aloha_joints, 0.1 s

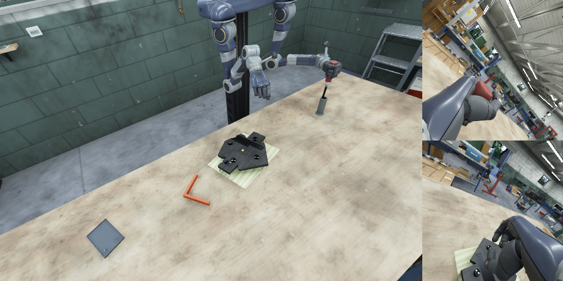R joints -29 8 27 132 -19 -89 20, 441 -229 277, 26 1 -97, 88 -42 23, 5, tips 17 32 106, 18 62 108, 6 43 74, -10 40 66, -21 39 60. L joints 19 -3 5 99 96 -62 0, 477 146 305, 25 -97 8, -96 -25 -12, 0, tips 35 -62 104, 20 -35 74, 5 -34 73, -9 -30 70, -20 -28 68. Torso joints 649. Base. Camera 1061 -827 829, -67 30 -68, 51 85 -12
[0.327, -0.055, 0.089, 1.727, 1.683, -1.083, -0.007, 0.00, 0.035, -0.062, 0.104, 0.020, -0.035, 0.074, 0.005, -0.034, 0.073, -0.009, -0.030, 0.070, -0.020, -0.028, 0.068, -0.514, 0.143, 0.464, 2.301, -0.336, -1.561, 0.350, 0.05, 0.017, 0.032, 0.106, 0.018, 0.062, 0.108, 0.006, 0.043, 0.074, -0.010, 0.040, 0.066, -0.021, 0.039, 0.060, 0.649, 0.000, 0.000, 0.000]

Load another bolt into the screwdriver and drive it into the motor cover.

[0.308, -0.079, 0.073, 1.858, 1.605, -1.041, 0.122, 0.00, 0.033, -0.075, 0.096, 0.020, -0.042, 0.052, 0.005, -0.043, 0.050, -0.011, -0.041, 0.046, -0.021, -0.039, 0.044, -0.514, 0.141, 0.465, 2.302, -0.335, -1.561, 0.350, 0.06, 0.017, 0.033, 0.106, 0.018, 0.062, 0.107, 0.006, 0.043, 0.075, -0.010, 0.041, 0.066, -0.022, 0.039, 0.059, 0.649, 0.000, 0.000, 0.000]
